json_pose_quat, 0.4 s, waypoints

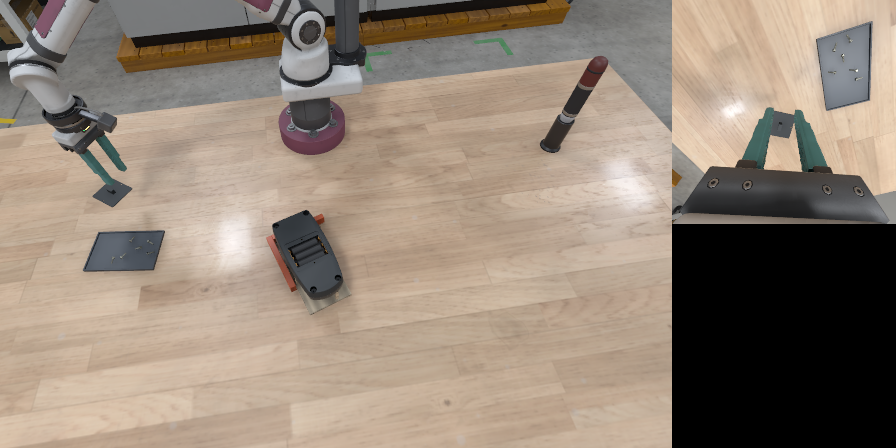R 162 -436 103, 0 1 -100, 88 -48 0, 30. Camera 769 -24 697, -56 5 -83, 14 99 -3
{"arm": {"position": [0.162, -0.436, 0.103], "rotation": [0.004, -0.861, -0.509, -0.004], "gripper": 0.030}}

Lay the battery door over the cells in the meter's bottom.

{"arm": {"position": [0.122, -0.498, 0.060], "rotation": [0.001, -0.893, -0.449, 0.000]}}
